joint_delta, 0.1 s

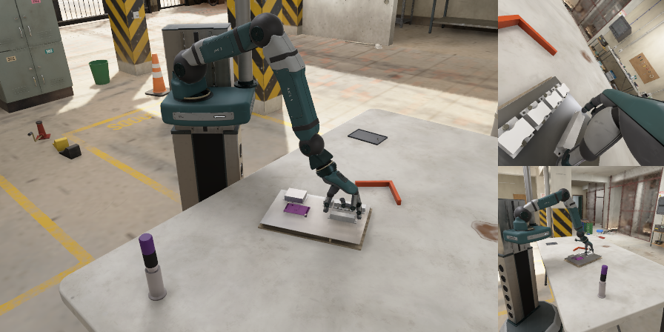R joints -60 59 101 -18 -15, 343 506 49, 15 -6 -99, 30 95 -1, 61, tips 15 -5 124, 15 98 125, 6 44 74. Torso joints 716. Base. Camera 1451 352 815, -87 -10 -48, -10 99 -4

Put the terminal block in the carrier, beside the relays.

R497472501541464499t500500500i500499500m500500499 B500500500
